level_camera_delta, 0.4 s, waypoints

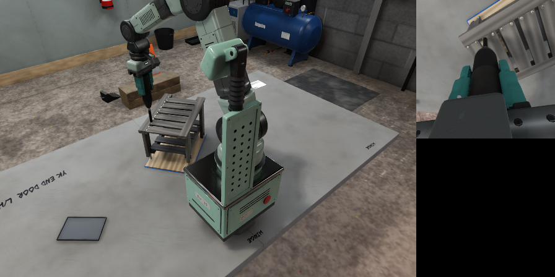R -247 518 979, 1 100 0, 53 0 85, 37. Camera 1644, -1 61 79, 100 2 0

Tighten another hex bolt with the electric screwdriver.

R499505498500500500490
